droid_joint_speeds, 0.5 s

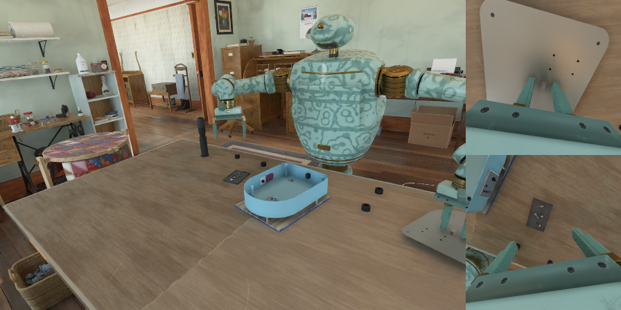R joints 86 66 -67 119 126 -117 -128, 457 -297 187, 8 7 -99, 62 -79 0, 110. L joints 83 78 -92 93 107 -77 20, 466 489 34, 9 -3 -100, -31 -95 0, 34. Torso joints 253. Base. Camera 1293 436 535, -70 -61 -37, -63 77 -8

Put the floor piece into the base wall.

[0.00, 0.00, 0.00, 0.00, 0.00, 0.00, 0.00, 0.00, -0.01, -0.01, 0.00, -0.01, 0.00, 0.01, -0.01, 1.00, 0.000, 0.000, 0.000, 0.000]
